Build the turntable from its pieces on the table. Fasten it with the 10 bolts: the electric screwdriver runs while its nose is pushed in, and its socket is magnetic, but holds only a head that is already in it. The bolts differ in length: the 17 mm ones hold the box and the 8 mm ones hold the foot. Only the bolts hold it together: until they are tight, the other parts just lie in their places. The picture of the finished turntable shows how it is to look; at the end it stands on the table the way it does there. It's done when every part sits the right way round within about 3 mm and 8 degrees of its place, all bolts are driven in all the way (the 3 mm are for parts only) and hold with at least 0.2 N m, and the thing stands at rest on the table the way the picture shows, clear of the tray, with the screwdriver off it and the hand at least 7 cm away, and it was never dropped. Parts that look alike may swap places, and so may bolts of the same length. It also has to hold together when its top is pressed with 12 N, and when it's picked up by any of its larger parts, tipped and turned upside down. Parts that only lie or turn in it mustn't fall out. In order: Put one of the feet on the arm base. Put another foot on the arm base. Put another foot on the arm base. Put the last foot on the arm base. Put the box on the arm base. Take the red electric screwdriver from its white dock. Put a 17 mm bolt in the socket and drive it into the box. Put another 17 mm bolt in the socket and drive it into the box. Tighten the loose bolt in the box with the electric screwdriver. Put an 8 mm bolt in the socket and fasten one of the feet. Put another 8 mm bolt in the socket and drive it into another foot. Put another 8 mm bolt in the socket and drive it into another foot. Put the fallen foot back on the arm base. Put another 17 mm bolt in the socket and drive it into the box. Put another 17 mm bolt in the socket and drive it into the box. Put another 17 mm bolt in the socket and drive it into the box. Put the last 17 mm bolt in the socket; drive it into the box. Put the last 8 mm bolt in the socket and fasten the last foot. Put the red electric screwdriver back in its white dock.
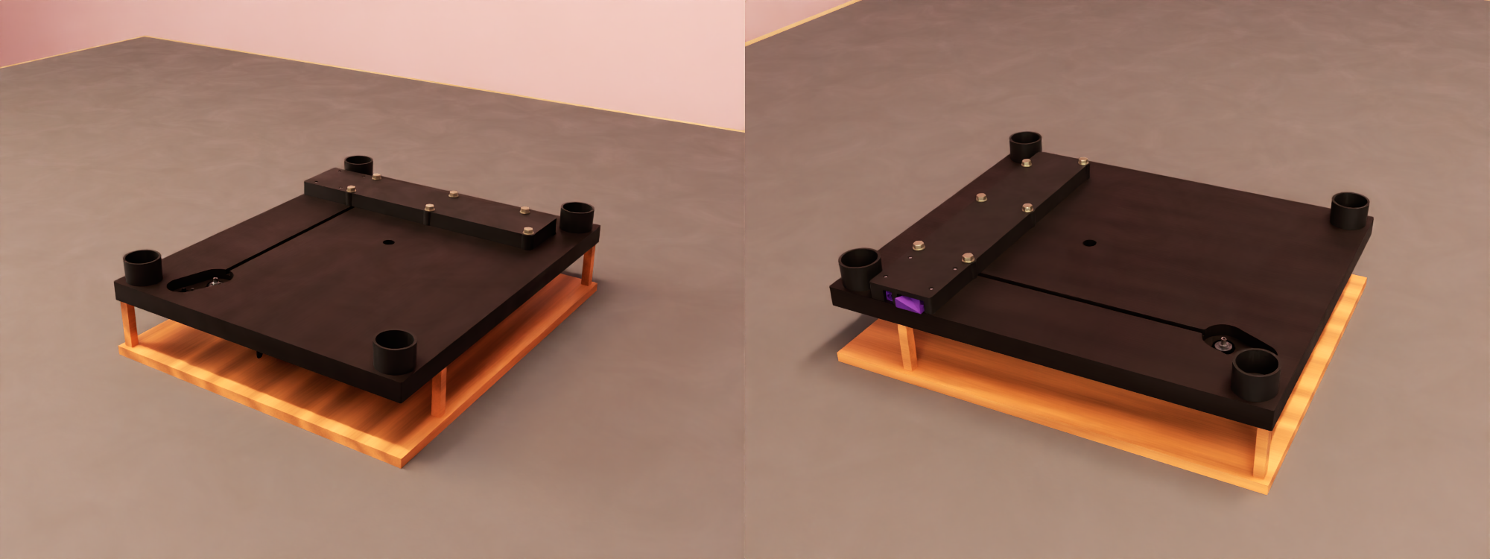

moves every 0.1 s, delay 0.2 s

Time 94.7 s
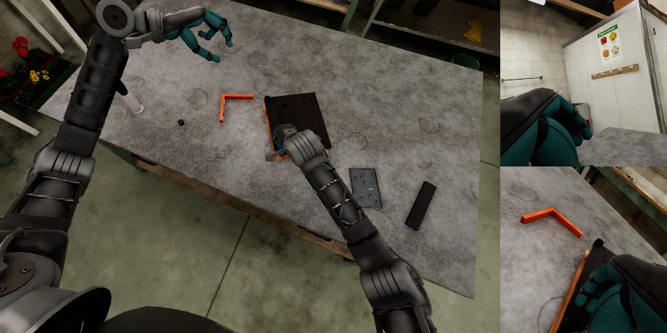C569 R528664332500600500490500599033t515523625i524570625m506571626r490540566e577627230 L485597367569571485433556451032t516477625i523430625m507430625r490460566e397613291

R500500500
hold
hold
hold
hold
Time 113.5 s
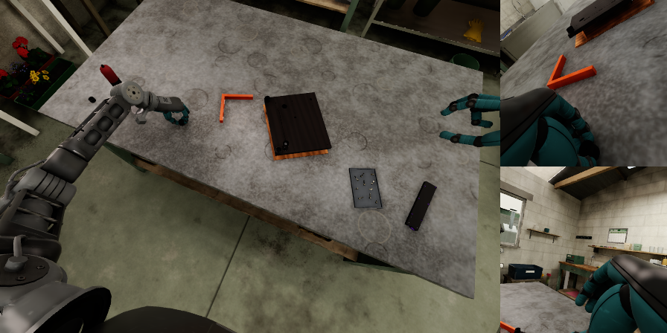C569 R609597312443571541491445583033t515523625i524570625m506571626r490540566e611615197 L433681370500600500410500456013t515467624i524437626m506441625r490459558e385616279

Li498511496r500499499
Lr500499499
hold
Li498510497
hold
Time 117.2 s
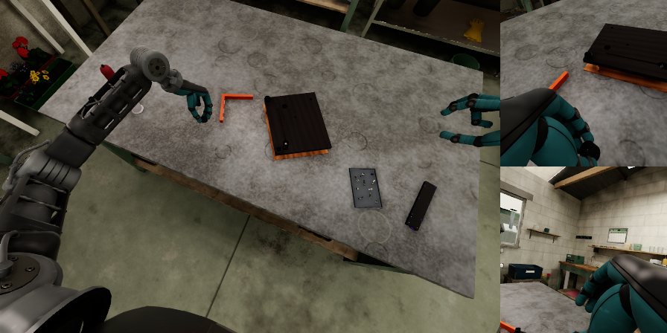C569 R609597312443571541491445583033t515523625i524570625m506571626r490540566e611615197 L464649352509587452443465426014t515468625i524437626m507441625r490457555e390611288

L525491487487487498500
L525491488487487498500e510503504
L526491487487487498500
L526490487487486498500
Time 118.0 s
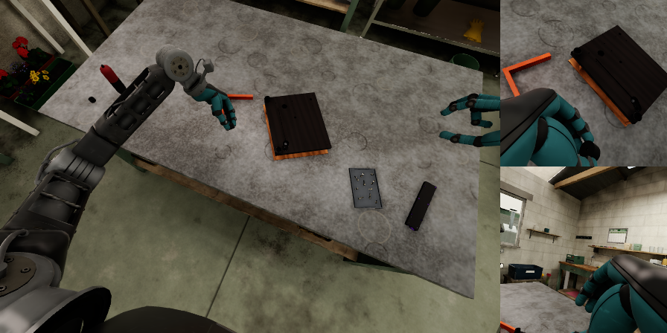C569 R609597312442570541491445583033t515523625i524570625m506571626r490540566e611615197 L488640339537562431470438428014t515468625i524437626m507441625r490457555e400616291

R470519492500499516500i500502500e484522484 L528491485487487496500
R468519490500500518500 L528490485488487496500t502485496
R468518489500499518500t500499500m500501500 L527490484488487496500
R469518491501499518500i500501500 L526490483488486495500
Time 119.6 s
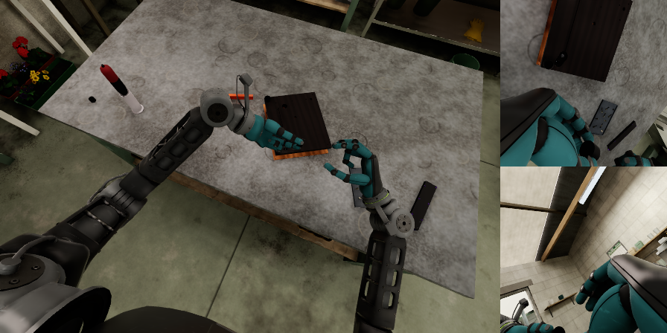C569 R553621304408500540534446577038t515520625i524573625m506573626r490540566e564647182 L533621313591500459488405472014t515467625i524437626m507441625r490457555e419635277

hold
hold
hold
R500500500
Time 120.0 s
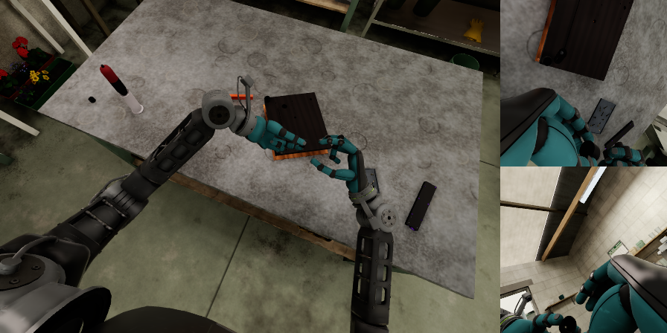C569 R547621306408500540534446577038t515520625i524573625m506573626r490540566e564647183 L534620313592500460488404473014t515467625i524437626m507441625r490457555e419635277

hold
hold
hold
hold
Lt501486496
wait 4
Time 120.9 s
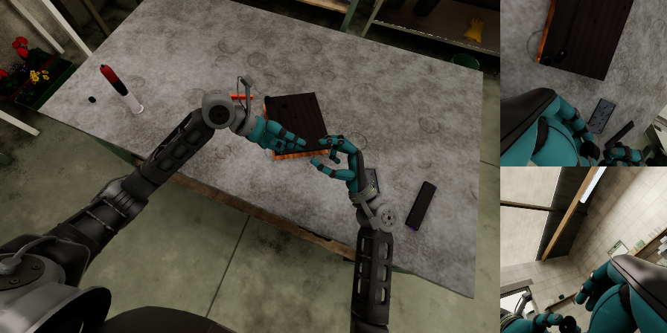C569 R547621306408500540534446577038t515520625i524573625m506573626r490540566e564647183 L534620313592500460488404473014t515468625i524437626m507441625r490457555e419635277

Lt502485496
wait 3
Lt503485495
R499500501
R496500503
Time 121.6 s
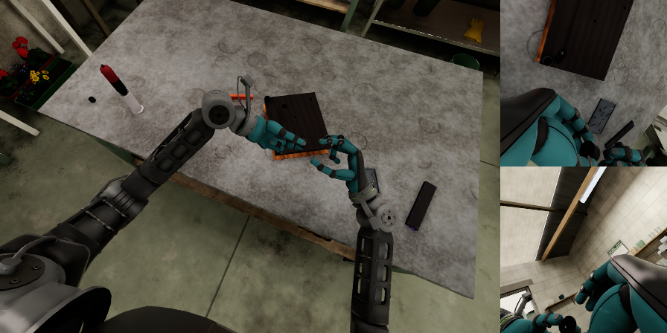C569 R547621306408500540534446577038t515520625i524573625m506573626r490540566e564647183 L534620313592500460488404473014t514468625i524437625m507441625r490457555e419635277

R492499506
R487499509
R485499510e503499508
R486499509e507498506
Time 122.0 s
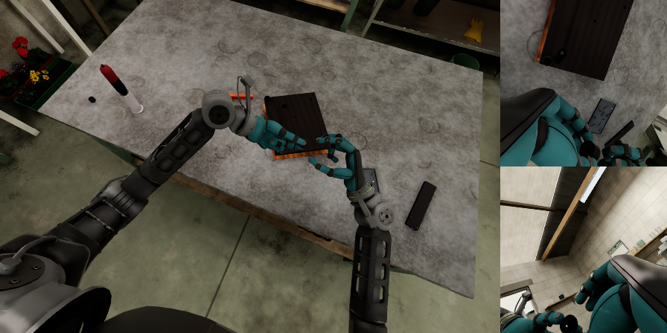C569 R545621307408500540534446577038t515520625i524573625m506573626r490540566e564647184 L534620313592500460488404473014t515467625i524437626m507441625r490457555e419635277

R490500507
R493500505e502500504
R494500503
R497500501
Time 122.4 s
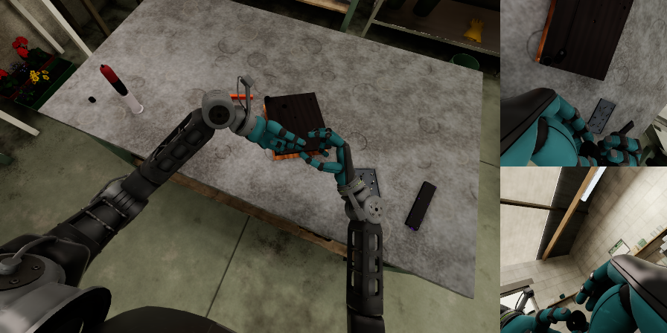C569 R540621311408500540534446577038t515520625i524573625m506573626r490540566e564647187 L534620313592500460488404473014t515467625i524437626m507441625r490457555e419635277

hold
hold
Rt500507500i500495500m500494500
hold
Ri500495500m500494500
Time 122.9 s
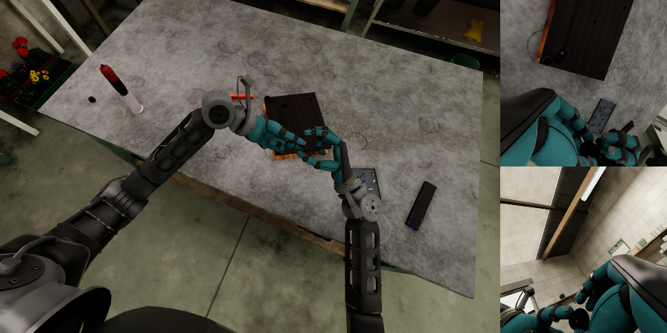C569 R538621312408500540534446577038t515520625i524573625m506573626r490540566e565646187 L534620313592500460488404473014t515467625i524437626m507441625r490457555e419635277

Rt500507499i500495500m500494499 L500500499m499504498
Rt500507499i500495500m500494499
Ri500495500m500495500
Rt500507499i500495500m500496500
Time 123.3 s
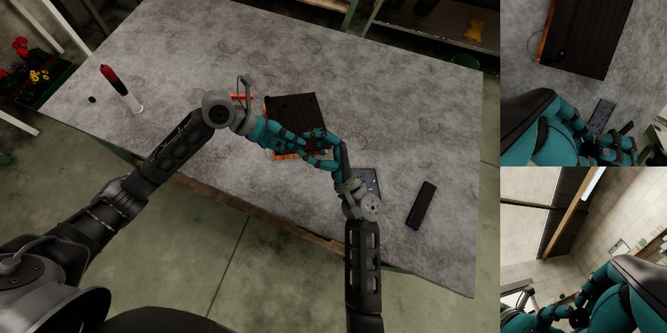C569 R538621312408500540534446577027t515524625i524567625m506565626r490540566e565646187 L534620313592500460488404473014t515468625i524437626m507441625r490457555e419635277

Rt500508499i500499500m500501500 Lt502486496
hold
Rt500509499
Rt499509499
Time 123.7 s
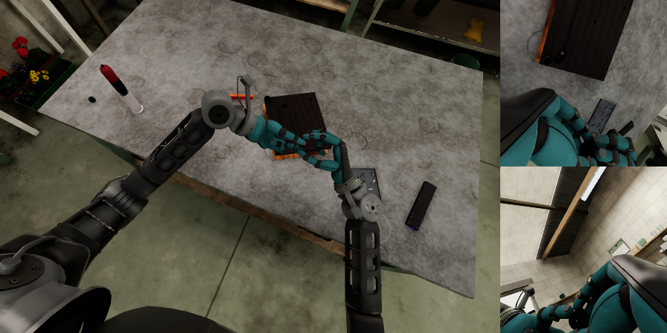C569 R538621312408500540534446577023t516525625i524563626m506562625r490540566e565646187 L534620313592500460488404473014t515467625i523437626m506441625r490457555e419635277

Rt499510499
Rt499510499
Rt499511499
Rt499512499
Rt499513498
Rt499515498
Rt499516498
hold
Rt500515496i499496499m500497499
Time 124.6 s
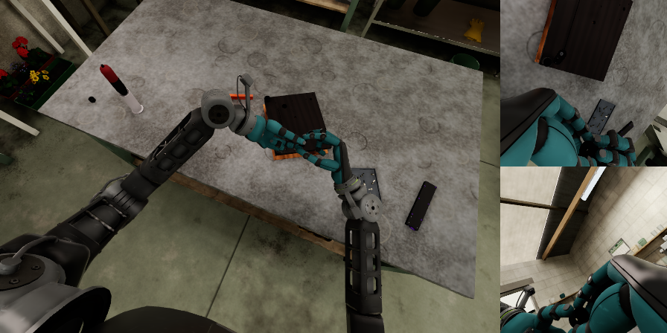C569 R538621312408500540533446577022t516528627i524565626m506564626r490540566e565646187 L534620313592500460488405473014t515468625i523437625m506441625r490457555e419635277

Rt500519494i499493498m500495498r500501498
Rt501524492i499490497m500492497r500500497
Rt501525492r500500497
Rr500500497
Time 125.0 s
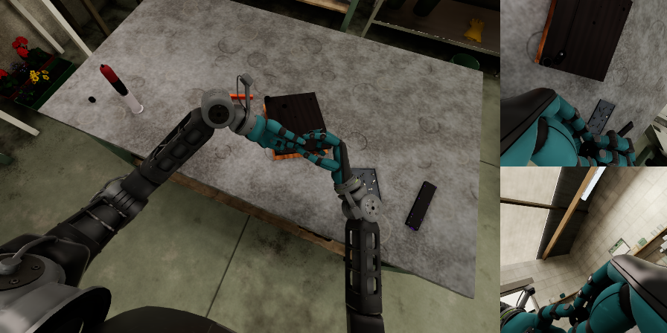C569 R538621312408501540533446577020t516529627i524565626m506564625r490540565e565646187 L534620313592500460488405473014t514468625i523437625m506441625r490457555e419635277

Rt499521493r500500497
Rr500500497
Rr500501497 Lt504486496
Rt498521493r500501497
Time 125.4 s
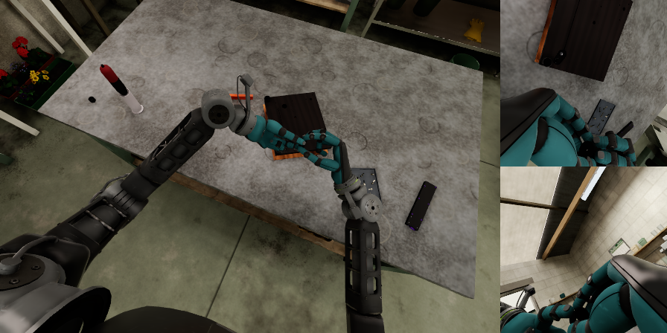C569 R538621312408500540533446577015t518532626i525563625m506562625r490540561e565646187 L534620313592500460488405473014t514467625i523437625m506440625r490457555e419635277

Rr500501497
Rr500501498
hold
Rr500501499
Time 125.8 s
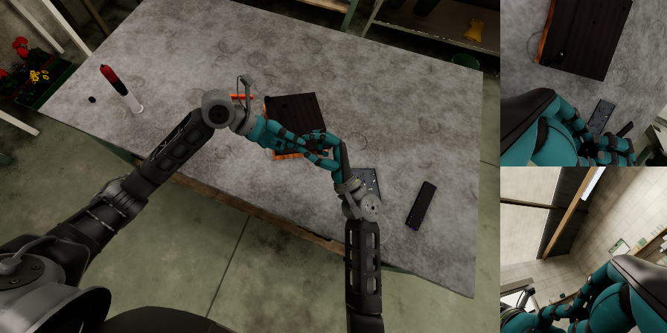C569 R538621312408500540533446577015t518532626i525563625m506562625r490541557e565646187 L534620313592500460488405473014t514468625i523437625m506440625r490457555e419635277

Rr500501499
hold
Lt505486496
hold
Lt502493498i499505499m500503499
Rt497521493 Lt499500500i500501500m500501500
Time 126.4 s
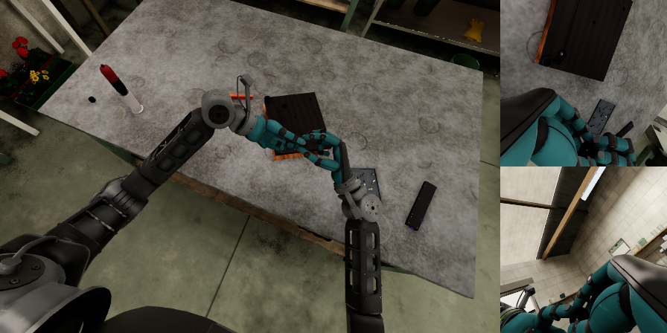C569 R538621312408500540533446577015t518533626i525563625m506562625r490543556e565646187 L534620313592500460488405473014t514468625i523437625m506440625r490457555e419635277

Lt500502500i500498500m500498500
Lt500504500i500496500m500496500
Lt501510500i500490500m499490500r500501503
Rt500520493 Lt501511500i500489500m499488500r500502506
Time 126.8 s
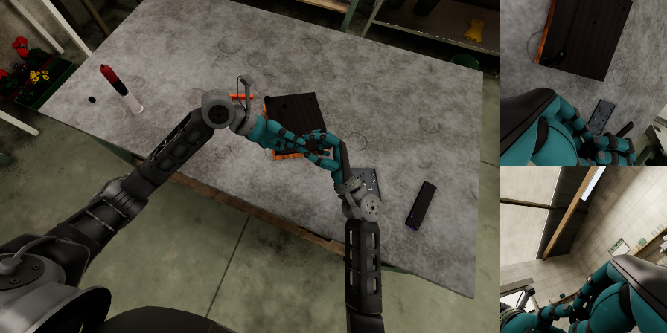C569 R538621312408500540533446577015t516533626i525563625m506562625r490543556e565646187 L534620313592500460488405473018t514470625i524435626m507438625r490457555e419635277

Rt501519494i498492498m499492497 Lt501507499i500494499m499489499r500502508
Rt503518494m499491496 Li500499500m500496500
Li500501500m500501500r500500504
Li500501500
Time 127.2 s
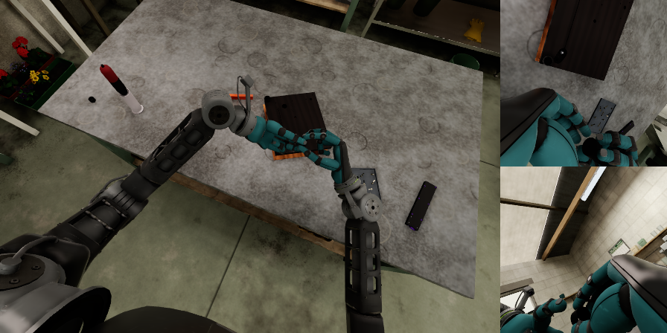C569 R538621312408500540534446577014t514534625i525563626m506564626r490543556e565646187 L534620312592500460488404473040t515480624i524426625m506424625r490460562e419635277

Rt503518494 L494500504t500500501r500500502
Ri498491497 L482501509
L472501513
L469501513
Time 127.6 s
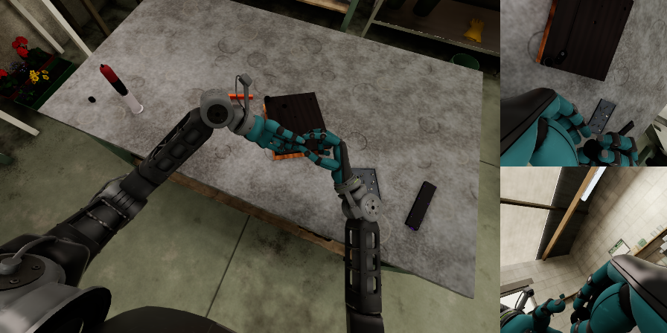C569 R538621312408500540534446577014t515534625i524563626m506563625r490543556e565646187 L532620314592500460488404473039t515480624i524427625m506426625r490459566e419635277

Rt503518494 L476501510
L489500505
hold
hold
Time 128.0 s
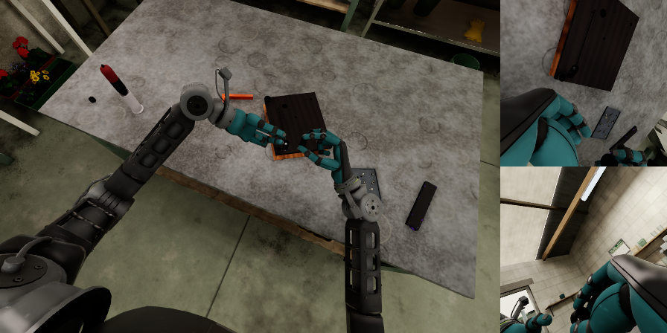C569 R538621312408500540534446577014t515534625i524563626m506563625r490543556e565646187 L521621318592500460488404473038t515480625i524427625m506426625r490460566e411633276

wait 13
Ri498490497
hold
hold
hold
hold
Rt503518494
hold
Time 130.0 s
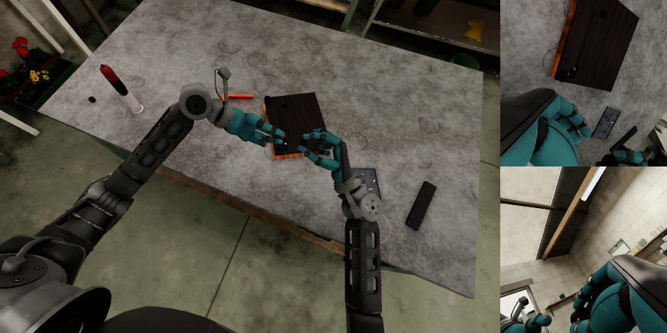C569 R538621312408500540534446577014t516534625i524563626m506563625r490543556e565646187 L521621319592500460488404473038t515480625i524427625m506426625r490460566e411633276

hold
hold
hold
hold
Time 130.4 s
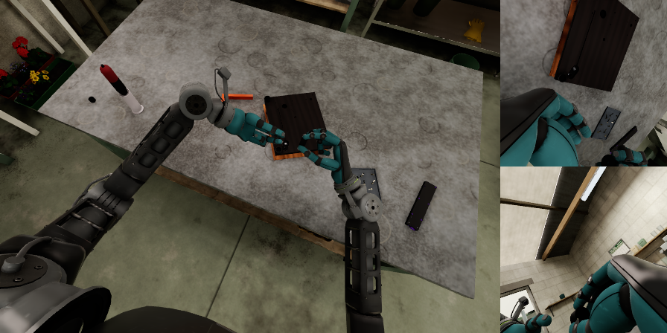C569 R538621312408500540534446577014t517534626i524563626m506563625r490543556e565646187 L521621319592500460488404473038t515480625i524427625m506426625r490460566e411633276

Rt501518494
hold
L499500500
R503502502499498497500 L491500504
R506504505496496494500 L481499509
R509506508494494490500 L471498515503502500500
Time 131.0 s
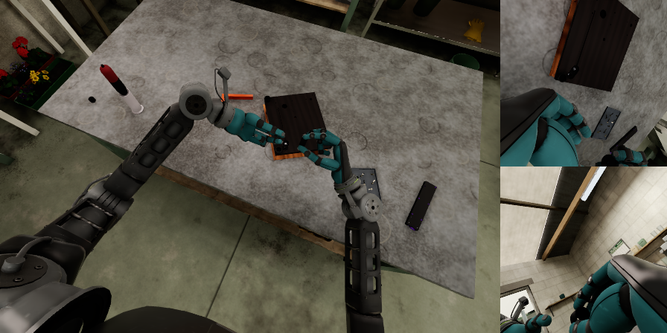C569 R538621312408500540534446577014t516534626i524563626m506563625r490543556e565646187 L521621319592500460488404473038t515480625i524427625m506426625r490460566e411633276

R512508509492492488500 L464496519506503501500
R513510511492491486500 L470494519511505502500
R513510512492491485500 L481493516515507502500
R513510512493492485500 L490492514516508502500
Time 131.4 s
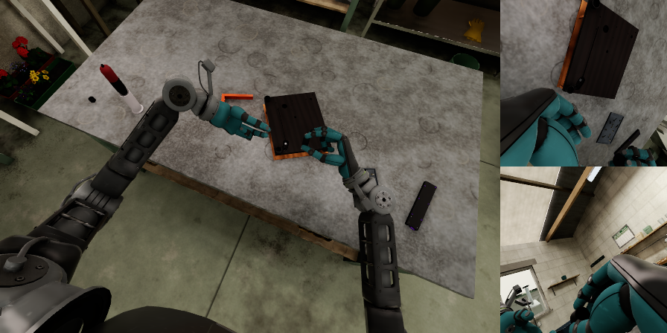C569 R541624315406515531520449584014t516534626i524563626m506563625r490543556e577642192 L510620324591502458488406469038t515480625i524427625m506426625r490460566e404630276

R512511511493492485500 L493492514516507502500
R511511510494491485500 L494492513517507501500
R511510510495491484500 L494492513517508501500
R511510511496492484500 L495492513517508501500
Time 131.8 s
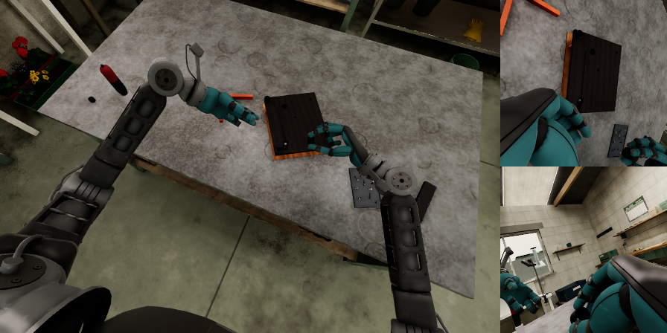C569 R547630319409538517498457590014t516534626i524563626m506563625r490543556e590634201 L504617330586515451486415450038t515480625i524427625m506426625r490460566e401626281

R511511513497492484500 L494492513517507501500
R511510512498492484500 L494492512517507501500
R510509510498491483500 L494491512516507500500
R511510509499491483500 L494491512516507500500
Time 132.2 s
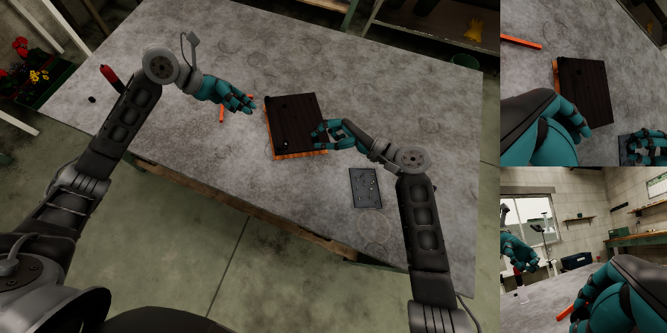C569 R552635323419559502477466591014t516534626i524563626m506563625r490543556e595626212 L501614336579529447480430432038t515480625i524427625m506426625r490460566e401623284

R511512510500492483500 L494491512517507500500
R511512509501492484500e503481520 L495491512517508499500
R511511509501491484500 L495491512517508499500
R512510509502491484500t501517495 L495492511517507499500
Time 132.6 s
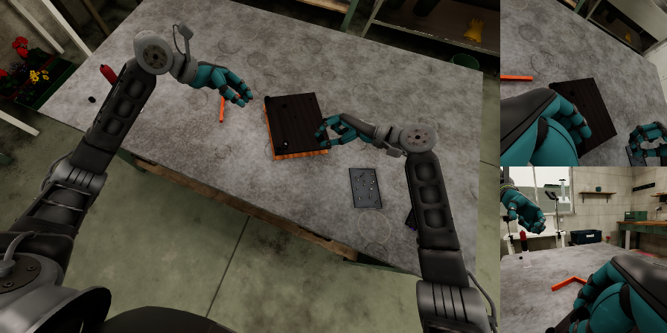C569 R558640327436577492459475588014t516534626i524563626m506563625r490543556e597618222 L498611341573543447472448419038t515480625i524427625m506426625r490460566e400620287

R510511509503492484500 L494493511516507499500
R509512509504492484500 L494492511516507498500
R510513510505491484500m500493498 L494492510517508498500
R510513510506491484500 L494492510517508497500
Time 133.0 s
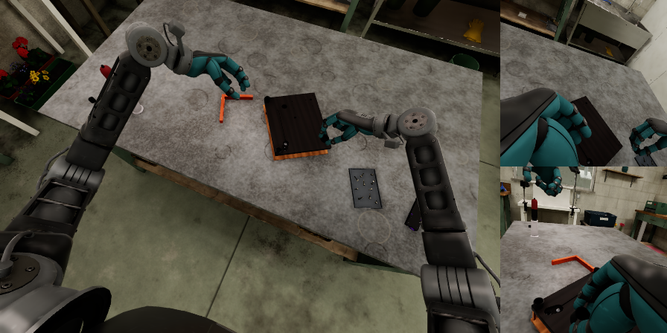C569 R560645330458590487442485580014t516534626i524563626m506563625r490543556e595611230 L493608345569555452463470412038t515480625i524427625m506426625r490460566e397618286

R510513509507492484500 L494493511516507497500
R509514508507492485500 L494493510516507497500
R509515508507492486500 L494492510516507497500
R508519508506493488500 L494492511516507497500
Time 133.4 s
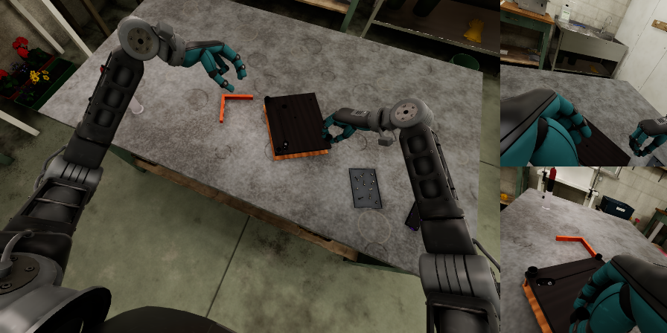C569 R569652335481598491430493571014t516534626i524563626m506563625r490543556e596608235 L493605351565563458451494413038t515480625i524427625m506426625r490460566e399618288

R507523507505495491500 L494492512516508496500
R504522504503497495500 L494492512517508496500
R500518501 L493493511516507496500
R499511500 L493494510516507496500
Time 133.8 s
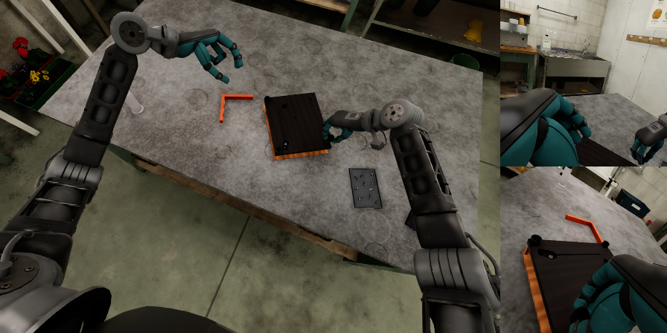C569 R573660338499600499423500564014t516534626i524563626m506563625r490543556e593607237 L490602356565569467442517421038t515480625i524427625m506426625r490460566e400618288

L493495510516508495500
L494494511516508495500
L494494512516507495500
L494494510513506496500
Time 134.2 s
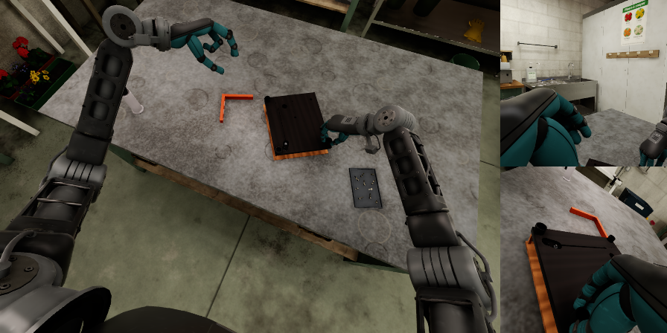C569 R573665339501600499422501563014t516534626i524563626m506563625r490543556e592609238 L488599361566571477435539435038t515480625i524427625m506426625r490460566e402619289

L495495507510505497500
L497497504506503498500
hold
hold
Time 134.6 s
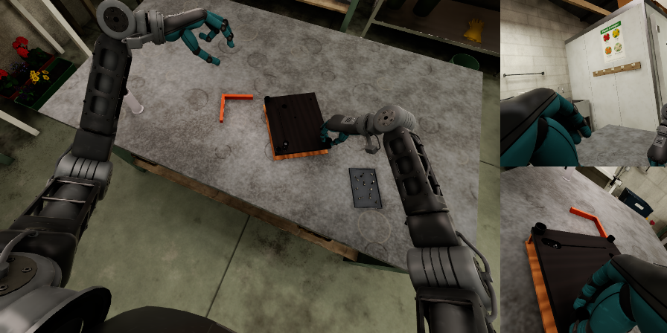C569 R573665339501600500422501563014t516534626i524563626m506563625r490543556e592609238 L485597366569571485433555450038t515480625i524427625m506426625r490460566e405619290

hold
L500500500
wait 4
Rm500492497
hold
hold
Ri498489496
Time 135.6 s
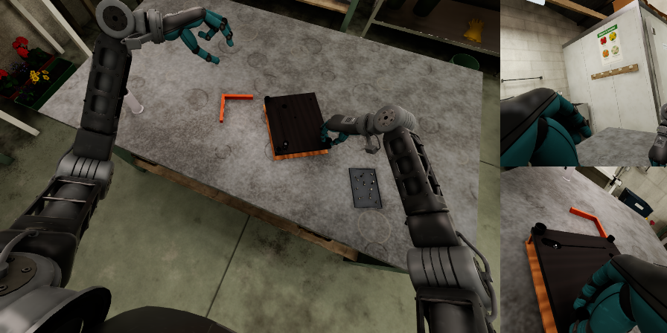C569 R573665339501600500422501563014t516534626i524563626m506562625r490543556e592609238 L485597366569571485433556452038t515480625i524427625m506426625r490460566e405619290

Rt500518494
Rm500493497
Ri499490497
Rt502518494
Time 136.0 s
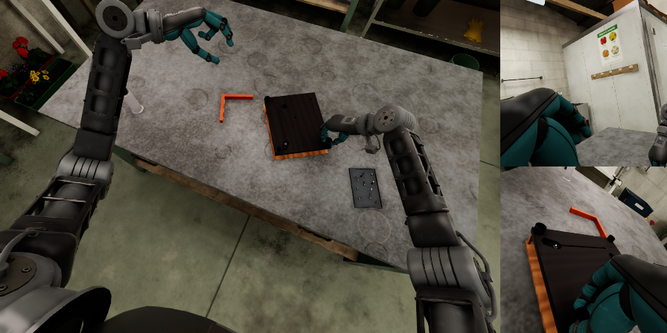C569 R573665339501600500422501563014t516533626i523562625m506562625r490543556e592609238 L485597366569571485433556452038t515480625i524427625m506426625r490460566e405619290

hold
hold
hold
hold
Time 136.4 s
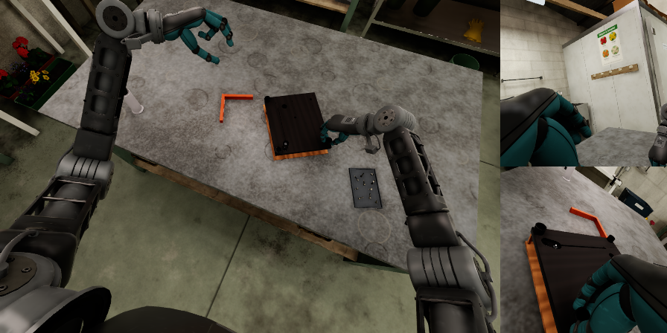C569 R573665339501600500422501563014t515533626i524562625m506562625r490543556e592609238 L485597366569571485433556452038t515480625i524427625m506426625r490460566e405619290

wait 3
R500501499
R501502499
R501503499
R501504499
R501505499t503518495
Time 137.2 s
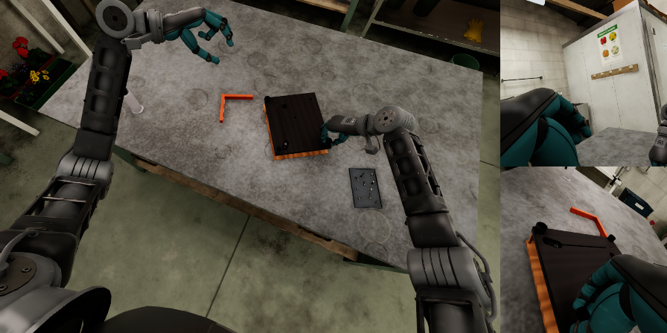C569 R573666338501600499422501563014t515533626i524562625m506562625r490543556e592609237 L485597366569571485433556452038t515480625i524427625m506426625r490460566e405619290

R501506499
R501505499
R501504500
R501503500
